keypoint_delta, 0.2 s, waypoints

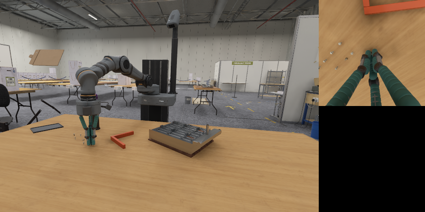R -312 308 664, 1 100 -2, 98 -1 -21, 6. Base. Camera 1086, 0 19 98, 100 -2 0

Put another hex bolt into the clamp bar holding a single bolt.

R501494500506500498495500501 B500500500
